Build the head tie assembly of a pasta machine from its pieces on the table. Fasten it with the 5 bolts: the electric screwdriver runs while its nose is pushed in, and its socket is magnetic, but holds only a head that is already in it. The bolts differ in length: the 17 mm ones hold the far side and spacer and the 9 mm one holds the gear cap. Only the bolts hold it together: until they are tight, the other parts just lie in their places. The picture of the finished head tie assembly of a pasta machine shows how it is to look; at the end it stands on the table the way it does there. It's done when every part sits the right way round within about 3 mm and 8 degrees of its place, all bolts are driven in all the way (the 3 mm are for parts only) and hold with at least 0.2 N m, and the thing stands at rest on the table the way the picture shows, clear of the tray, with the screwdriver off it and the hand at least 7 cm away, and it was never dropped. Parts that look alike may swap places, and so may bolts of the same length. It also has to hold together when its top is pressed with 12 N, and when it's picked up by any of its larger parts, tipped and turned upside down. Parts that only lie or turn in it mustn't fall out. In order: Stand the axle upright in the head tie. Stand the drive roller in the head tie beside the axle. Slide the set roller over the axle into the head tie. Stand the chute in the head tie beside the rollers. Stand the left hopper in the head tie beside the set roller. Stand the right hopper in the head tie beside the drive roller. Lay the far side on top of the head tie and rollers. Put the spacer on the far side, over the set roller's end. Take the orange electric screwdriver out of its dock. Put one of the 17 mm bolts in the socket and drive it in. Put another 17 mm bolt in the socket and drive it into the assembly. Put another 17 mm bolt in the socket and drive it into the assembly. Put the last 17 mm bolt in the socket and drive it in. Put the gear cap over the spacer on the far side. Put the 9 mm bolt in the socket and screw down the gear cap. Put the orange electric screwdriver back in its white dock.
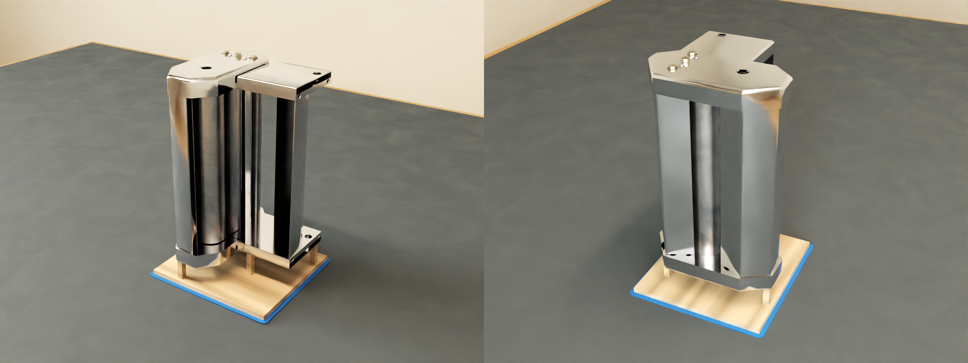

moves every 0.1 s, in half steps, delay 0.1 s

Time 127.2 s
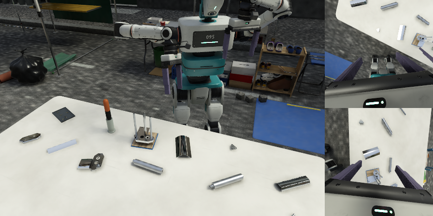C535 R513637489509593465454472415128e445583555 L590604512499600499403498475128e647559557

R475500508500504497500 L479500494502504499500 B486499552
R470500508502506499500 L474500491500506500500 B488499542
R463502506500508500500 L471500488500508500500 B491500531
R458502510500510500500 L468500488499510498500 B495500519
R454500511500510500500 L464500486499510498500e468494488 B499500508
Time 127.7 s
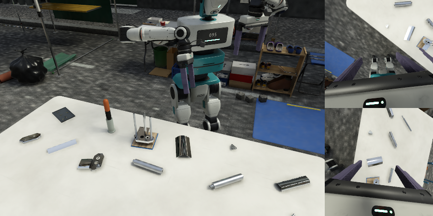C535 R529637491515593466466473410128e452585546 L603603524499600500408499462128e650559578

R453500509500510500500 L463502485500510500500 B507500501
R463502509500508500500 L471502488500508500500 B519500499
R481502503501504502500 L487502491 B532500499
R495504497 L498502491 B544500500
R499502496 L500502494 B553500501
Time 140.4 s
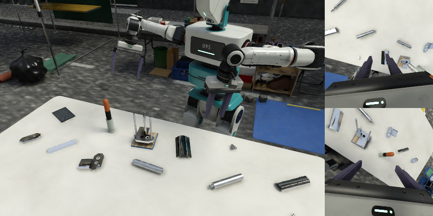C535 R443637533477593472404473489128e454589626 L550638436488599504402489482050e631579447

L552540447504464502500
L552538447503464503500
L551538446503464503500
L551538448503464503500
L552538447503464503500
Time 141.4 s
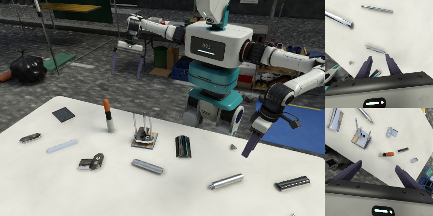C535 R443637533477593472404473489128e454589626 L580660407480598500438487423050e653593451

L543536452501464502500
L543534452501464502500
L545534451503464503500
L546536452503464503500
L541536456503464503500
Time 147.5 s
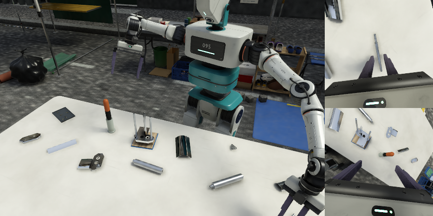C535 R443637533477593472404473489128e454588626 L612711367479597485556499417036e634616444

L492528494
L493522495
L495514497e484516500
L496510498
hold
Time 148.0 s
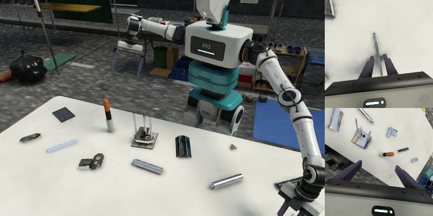C535 R443637533477593472404473489128e454589626 L609718366479597485556499417036e626624444

L500502500
L502502499500500500464
hold
L498500501
hold
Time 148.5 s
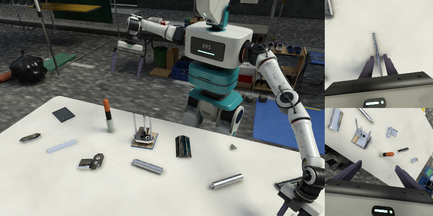C535 R443637533477593472404473489128e454589626 L610719366479597485556499417036e624626444

hold
hold
hold
hold
hold
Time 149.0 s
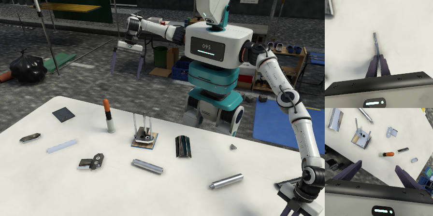C535 R443637533477593472404473489128e454589626 L609719366479597485556499417011e625625444

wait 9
R500500500500500500460
R509504489500502497460 L500482500
R522508473499506493460 L500456500
R533510458498510489460 L494438502498506507500
R542512448497514487460 L484434509496514514500
R550510441496516483460 L473444518493520519500
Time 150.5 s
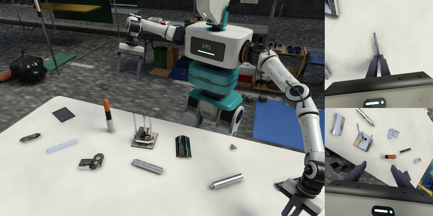C535 R447639528480594472403478493088e452587621 L609711366478596485555499416011e633617444

R553510439496516480460e491478441 L461456528493524525500
R550508438496516480460 L452464536493524525500
R545506439496518480472 L443470541493524525500
R544502441493518480500 L437476549493526525500
R547502441493518480500 L432478556493526525500
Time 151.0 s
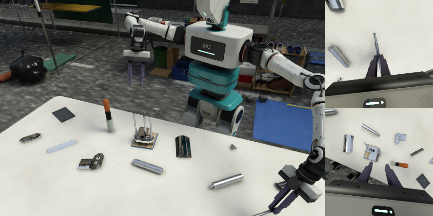C535 R461641511493596472401495510048e450581603 L597699374455588485536502407011e649610449

R548504442494518478500e503490452 L429480559493524525500
R546504447496518480500 L428482557493524525500e515500508
R543502449494518481500 L428484560493526525500
R543504449493518480500 L425482563493526525500
R542504448494518478500 L424484565494524524500
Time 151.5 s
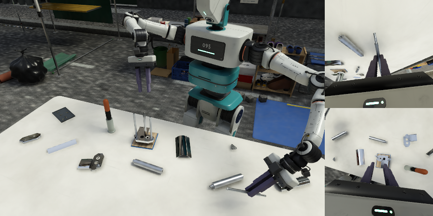C535 R473642496506594467405515528035e450579590 L578695389433574492511500401011e655610452

R541502446494518478500 L420484567494524524500
R539506448496518480500 L420486567493524525500
R538506449496518480500 L422486565491524523500
R538508449494518478500 L424486565493524522500
R533510450493518480500 L427488568493524522500e478520490
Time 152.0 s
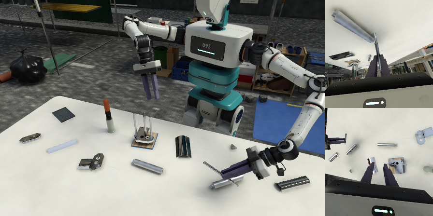C535 R485644481518591462417535543035e452582578 L555691407418557504489492401011e654615452

R533516453494518481500 L426486570493522522500
R534520457496520480500 L424482571494522521500
R531526463494518481500 L424482571494522521500
R526532469496516483500 L424486568494520521500
R520530475497510487500 L426486570493520519500
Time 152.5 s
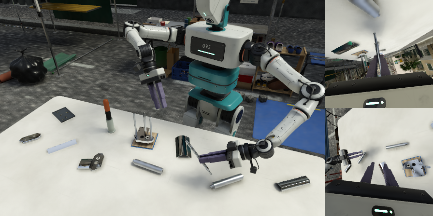C535 R494649469528584454434551554035e453587571 L534687426411540520470481406011e647622450

R514526483 L424486571494518518500e455528491
R508518491 L427484568496516517500
L432484562495516515500
R500500500 L447488549495512512500
L461490534498508510500
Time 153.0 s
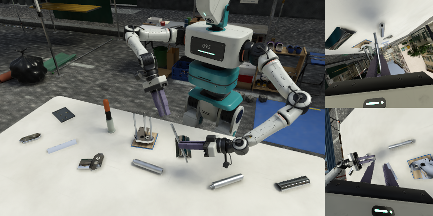C535 R498655465530582451439556557035e453591567 L513683445410527534459470414011e635630448

L480494520
hold
hold
L500500500
hold
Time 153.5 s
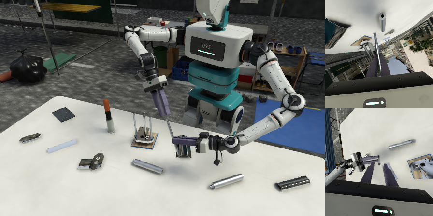C535 R498655465530582451439556556035e453591567 L508682450410524537457468416011e632632448

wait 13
R505512493
R513534481e509508477
R516550473
R516554473
R516552473
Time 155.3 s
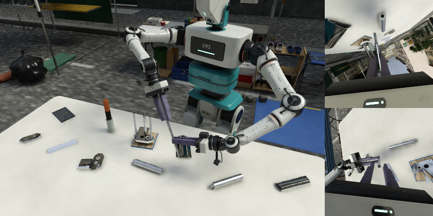C535 R500662461530582452439556556035e455593563 L508682450410524537457468416011e631632448

R516550473499500498500
R514544477
R511534482
R509524487
R508518491
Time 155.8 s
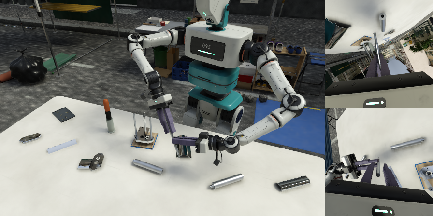C535 R504674454531582451439556556035e459600555 L508682450410524537457468416011e631632448

R503510495
hold
R500500500
R500500500500500500465
hold
hold
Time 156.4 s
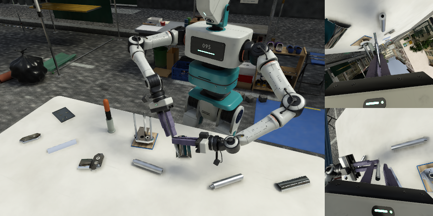C535 R505677453531582451439556556035e460602553 L508682450410524537457468416011e631632448

hold
hold
hold
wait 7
L502498499498500501525
hold
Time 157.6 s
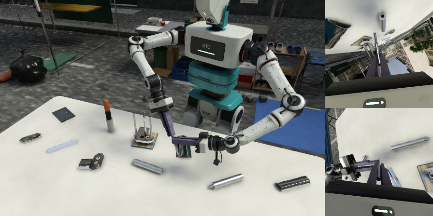C535 R505677453531581451440557556012e460602553 L507682450410524537457468416011e631632448

hold
L502498499501500502500
hold
hold
hold
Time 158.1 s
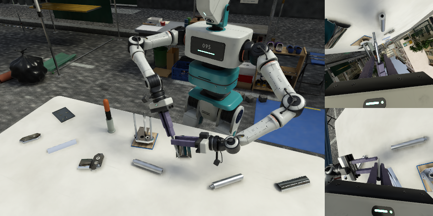C535 R505677453531582451439556556012e460602553 L508682450410523537457467416036e631632448

L515498495
L534492487
L547488481
L552488481e535476501
R480500507504504502500 L547488483
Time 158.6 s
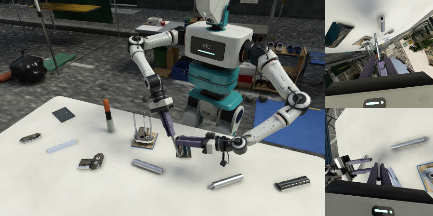C535 R505677453531582451439556556012e460602553 L516680447410523537457467416036e636630449

R452500515511506504500 L536490487
R425498520517510507500 L520496493
R409494520522512510500
R402494518526514512500
R405496519526514512500
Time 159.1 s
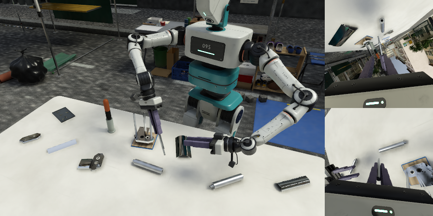C535 R487676457522590462442543569012e459600555 L522679444410523537457467416036e642627449

R409498523527514513500
R416500528527516513500
R425500533527516513500
R435500538527516513500
R459502554525514513500
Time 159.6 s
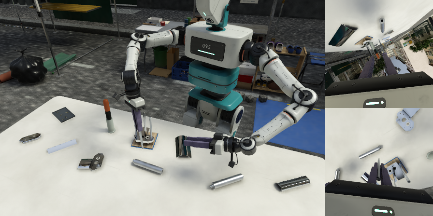C535 R464676465507599485449517585012e463597549 L522679444410523537457467416036e642627449

R486506573523512512500
R507510578517508507500e479472534
R522510571
R526508557
R521508540
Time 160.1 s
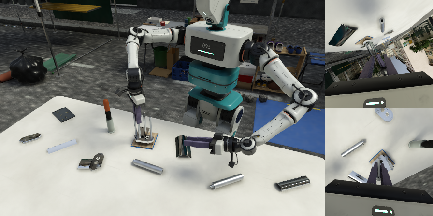C535 R463678484500600499456501590012e460591555 L522679444410523537457467416036e642627449

R513504521
hold
hold
hold
hold
hold
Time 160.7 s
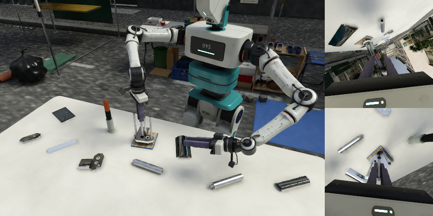C535 R466679488500600499456501590012e458590559 L522679444410523537457467416036e642627449

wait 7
R500502500
R499504498
R499508498
R497508500
R497508500
R498508501
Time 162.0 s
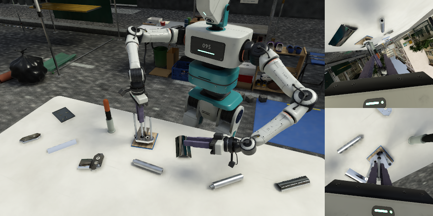C535 R465681488500600499456501590012e458591558 L522679444410523537457467416036e642627449

R501512502
R500500500
hold
hold
hold
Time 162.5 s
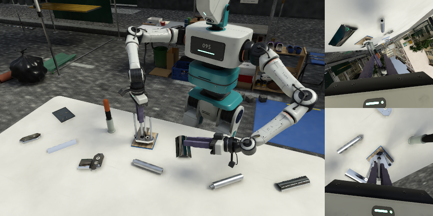C535 R465681488500600499456501590012e458591558 L522679444410523537457468416036e642627449

hold
hold
hold
R500500500500496500500
R500500500500490500500
R499502498500488500500
